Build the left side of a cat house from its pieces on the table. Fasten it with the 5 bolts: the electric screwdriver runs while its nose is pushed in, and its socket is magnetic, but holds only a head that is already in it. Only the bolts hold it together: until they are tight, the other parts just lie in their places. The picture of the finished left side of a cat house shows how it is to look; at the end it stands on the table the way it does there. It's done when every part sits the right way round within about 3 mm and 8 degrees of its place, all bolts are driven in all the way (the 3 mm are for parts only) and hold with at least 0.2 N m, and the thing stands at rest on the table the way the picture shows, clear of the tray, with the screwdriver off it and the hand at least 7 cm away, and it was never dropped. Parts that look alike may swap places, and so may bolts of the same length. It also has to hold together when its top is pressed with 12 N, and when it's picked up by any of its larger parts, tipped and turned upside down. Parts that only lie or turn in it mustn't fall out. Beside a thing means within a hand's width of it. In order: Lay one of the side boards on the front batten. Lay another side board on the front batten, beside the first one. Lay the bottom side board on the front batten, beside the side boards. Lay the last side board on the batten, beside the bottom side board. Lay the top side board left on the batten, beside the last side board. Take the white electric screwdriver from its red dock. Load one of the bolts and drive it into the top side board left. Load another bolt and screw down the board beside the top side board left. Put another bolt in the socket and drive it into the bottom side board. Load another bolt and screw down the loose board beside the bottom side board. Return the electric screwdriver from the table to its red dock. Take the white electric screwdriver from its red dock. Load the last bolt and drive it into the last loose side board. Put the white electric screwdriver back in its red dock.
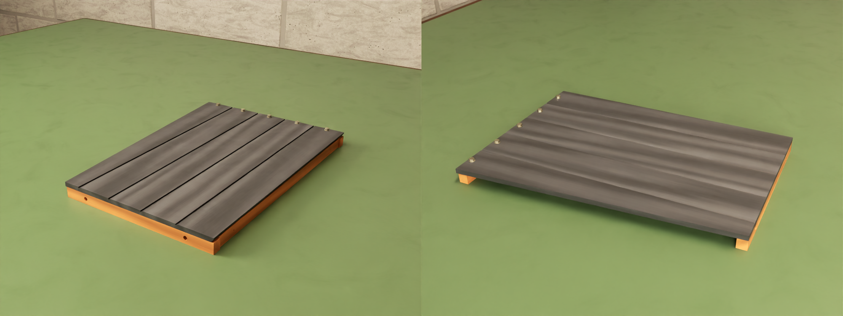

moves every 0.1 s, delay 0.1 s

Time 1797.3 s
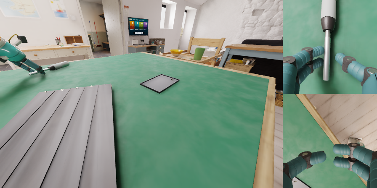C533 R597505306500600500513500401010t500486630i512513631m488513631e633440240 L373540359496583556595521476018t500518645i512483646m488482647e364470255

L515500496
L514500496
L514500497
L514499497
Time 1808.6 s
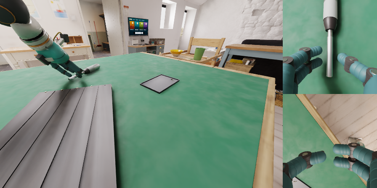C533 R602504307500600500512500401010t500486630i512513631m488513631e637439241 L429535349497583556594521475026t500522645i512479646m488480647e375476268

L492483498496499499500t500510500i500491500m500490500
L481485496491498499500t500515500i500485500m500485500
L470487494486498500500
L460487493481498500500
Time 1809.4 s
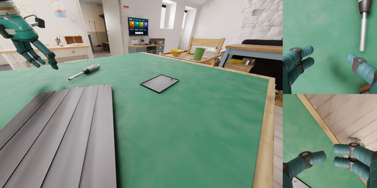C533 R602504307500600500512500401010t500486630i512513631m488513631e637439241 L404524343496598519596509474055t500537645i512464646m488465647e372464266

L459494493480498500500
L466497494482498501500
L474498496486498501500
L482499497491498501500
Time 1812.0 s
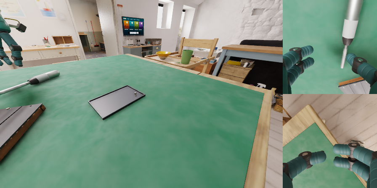C533 R604504309500600500513500401010t500486630i512513631m488513631e640439243 L386522338496599484598500478055t500537645i512464646m488464647e380465273

B516478500
B512483500
B509489500
B505494500
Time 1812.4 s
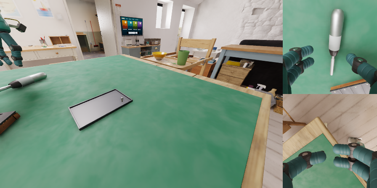C533 R602504306500600500512500401010t500486630i512513631m488513631e636439239 L383522338496599484597501477055t500537645i512464646m488464647e377465273

hold
hold
hold
hold
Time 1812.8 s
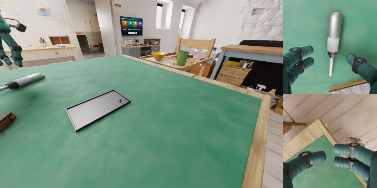C533 R600501305500600500511500401010t500486630i512513631m488513631e634437239 L382519338496599484597500477055t500537645i512464646m488464647e375462274

hold
hold
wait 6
L500501500
L502505501
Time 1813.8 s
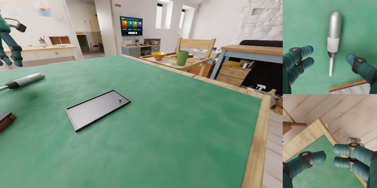C533 R600501305500600500511500401010t500486630i512513631m488513631e634437239 L382519338496599484597500477055t500537645i512464646m488464647e375462274

L504510502
L505513503
L505514503
L504512502
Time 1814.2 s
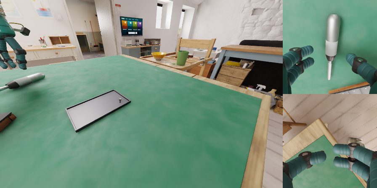C533 R600501305500600500511500401010t500486630i512513631m488513631e634437239 L384524339496599484597500477055t500537645i512464646m488464647e376465275

L503509501
L501505500
L500502500
hold
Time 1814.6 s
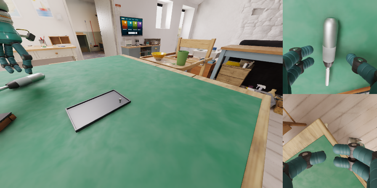C533 R600501305500600500511500401010t500486630i512513631m488513631e634437239 L385527340496599484597500477055t500537645i512464646m488464647e377466275

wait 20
L500501500
L500506501
L501510501
L500511501499501500500
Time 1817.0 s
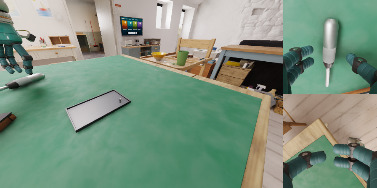C533 R600501305500600500511500401010t500486630i512513631m488513631e634437239 L385529340496599484597500477055t500537645i512464646m488464647e377467275

L500511501
L500512501
L499511500
L499510500
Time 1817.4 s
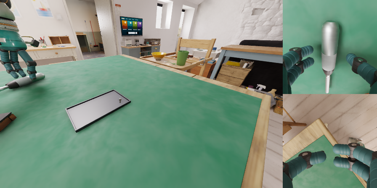C533 R600501305500600500511500401010t500486630i512513631m488513631e634437239 L385534340496598483597500476055t500537645i512464646m488464647e378469276

L500508500
hold
hold
hold
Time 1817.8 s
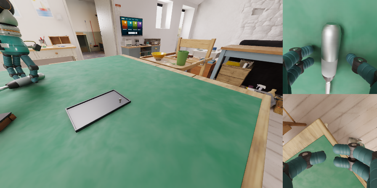C533 R600501305500600500511500401010t500486630i512513631m488513631e634437239 L384536340496598483597500476055t500537645i512464646m488464647e378470276

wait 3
L500501500
L500502500
L501504500
L501504500
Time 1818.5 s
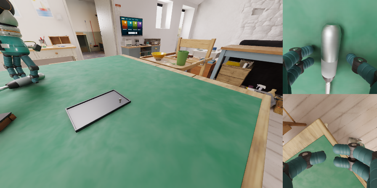C533 R600501305500600500511500401010t500486630i512513631m488513631e634437239 L385537340496598483597500476055t500537645i512464646m488464647e378471276

L500504500
L500505500
L500500500
Li500499501
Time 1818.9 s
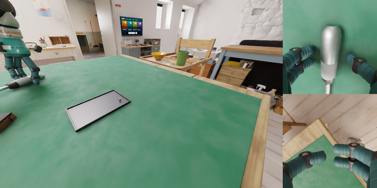C533 R600501305500600500511500401010t500486630i512513631m488513631e634437239 L385537340495598483597501476055t500537645i512464646m488464647e378471277

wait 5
Li500500501
Lt500498501i500502501m500503500
L500500500t500495500i500505500m500505500
L500500500t500495500m500505500
L500500500t500495500i500506500m500505500
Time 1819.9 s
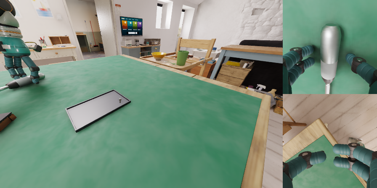C533 R600501305500600500511500401010t500486630i512513631m488513631e634437239 L384537340495598483597500476050t500534646i512466647m488467647e378471276

Lt500495500i500505500m500505500
Lt500495500i500505500m500505500
Lt500495500i500505500m500505500
Lt500495500i500505500m500505500
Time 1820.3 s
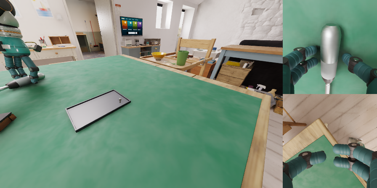C533 R600501305500600500511500401010t500486630i512513631m488513631e634437239 L385537340496598483597500476039t500528645i512471647m488473647e378471276

Lt500495500i500505500m500505500
Lt500495500i500505500m500505500
Lt500495500i500505500m500502500
Lt500495500i500505500m500499500
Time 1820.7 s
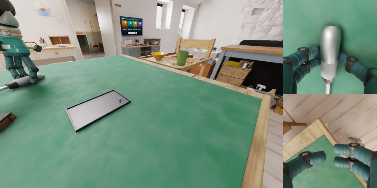C533 R600501305500600500511500401010t500486630i512513631m488513631e634437239 L385537340496598483597500476028t500523646i512477647m488478647e378471276

Lt500501500i500506500
Lt500491497i500507498m500509498
Lt500480491i500516494m500518494
L500500500t500469484i500523489m500525490
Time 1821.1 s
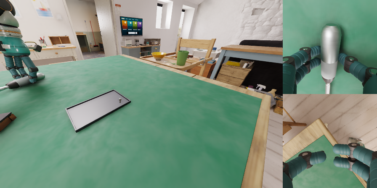C533 R600501305500600500511500401010t500486630i512513631m488513631e634437239 L384537340496598483597500476025t500521645i512479647m488478647e378471276

L500497500i500523490
L500493500i500523490
L500489501t500472486m500524490
L500487501
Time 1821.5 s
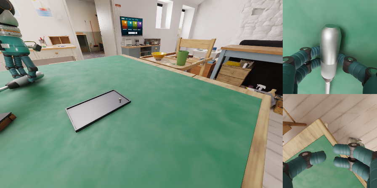C533 R600501305500600500511500401010t500486630i512513631m488513631e634437239 L384535340496598483597500476022t500519644i512480646m488479646e378470276

L500485500
L500483500
L500479500
L501475500
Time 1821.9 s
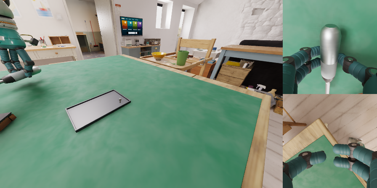C533 R600501305500600500511500401010t500486630i512513631m488513631e634437239 L384529341496598483597500476023t500519644i512480646m488479646e378466276

L501473499
L501472500
L500472500
L500473500
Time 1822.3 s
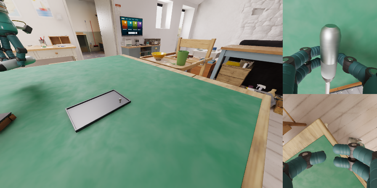C533 R600501305500600500511500401010t500486630i512513631m488513631e634437239 L385517340496599483597500476022t500519644i512480646m488479646e377462276

L500476500
L501480500
L500486500
L500493500
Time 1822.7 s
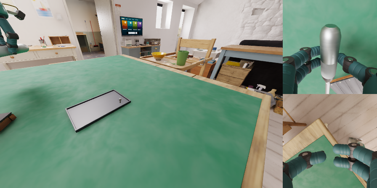C533 R600501305500600500511500401010t500486630i512513631m488513631e634437239 L385508340496599483597500476022t500519644i512480646m488479646e378458276

hold
Lm500525490
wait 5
Lt500472487
hold
hold
hold
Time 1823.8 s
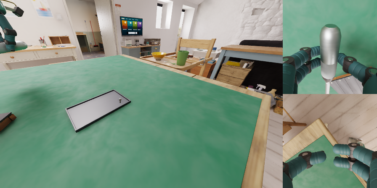C533 R600501305500600500511500401010t500486630i512513631m488513631e634437239 L385507340496598483597500476023t500519645i512480646m488479646e378458277

hold
hold
hold
hold
hold
hold
Li500524490
hold
hold
hold
hold
hold
hold
hold
hold
hold
hold
hold
hold
hold
hold
hold
hold
hold
hold
hold
hold
Lt500473487
hold
hold
hold
hold
hold
hold
hold
hold
hold
hold
hold
Lm500525489
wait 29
Li500524489
L504496498t500473488
L511492495501501499500
L520487492502502499500e495491493
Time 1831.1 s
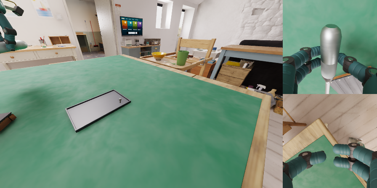C533 R600501305500600500511500401010t500486630i512513631m488513631e634437239 L387506340496599484597500475023t500520645i512481646m488479646e377458276

L530482488502503499500t500472487i500523490
L537478486502503499500e496486494
Re500501500 L540476485502504499500
L542474485502504499500
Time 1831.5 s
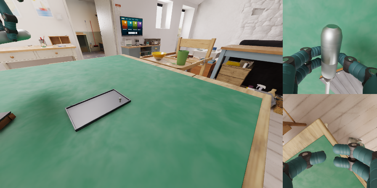C533 R601503305500600500512500401010t500486630i512513631m488513631e636439239 L403499333496599487596500471023t500520645i512481646m488480646e377453272

L543470485503504498500
L543476483502504498500e504487503
L542473483503504499500e505480502
Re500501500 L543473483503504499500i500522491
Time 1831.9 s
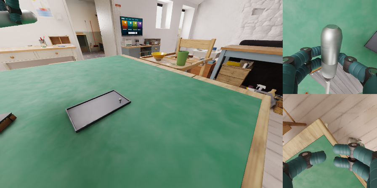C533 R600502305500600500511500401010t500486630i512513631m488513631e634436239 L420486327497600493594500465023t500520645i512481646m488480646e377446274

L544475483503504498500e510486509
Re500503500 L544477485503504497500e512481508
L544472490505505496500
L543481499508507493500
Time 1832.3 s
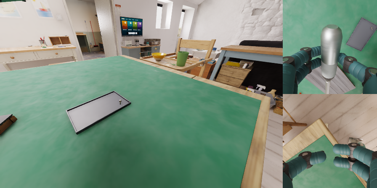C533 R600503305500600500511500401010t500486630i512513631m488513631e634439239 L439477320500600499591499458023t500520645i512481646m488480646e382440278

L542479514514510487500
L537490525517512483500
L533497534520512480500
L529501540521513479500
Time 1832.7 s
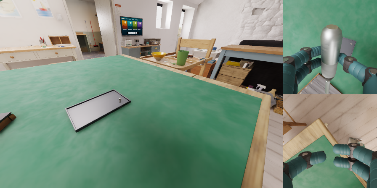C533 R600501305500600500511500401010t500486630i512513631m488513631e634437239 L457470331525594521582491443022t500520645i512481646m488480646e384441280

L526503544521513478500
L524504546522513477500
L523504546523513477500
L522504545523513478500
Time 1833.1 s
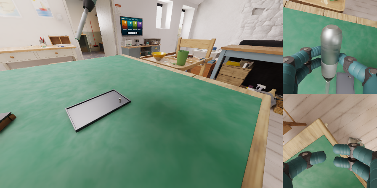C533 R600501305500600500511500401010t500486630i512513631m488513631e634437239 L469471350559571539565488425022t500520645i512481646m488480646e381453280

L522505545522512478500
L520506543521511480500
L517505539519510482500
L513504530515507486500
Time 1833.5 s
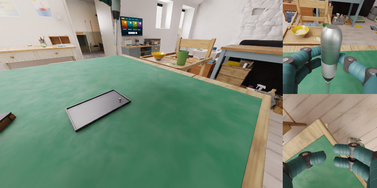C533 R600501305500600500511500401010t500486630i512513631m488513631e634437239 L479472368583537542547496412022t500520645i512481646m488480646e388472286

L509504520510504490500
L505502511506502494500
L502501505
L500500501501500499500
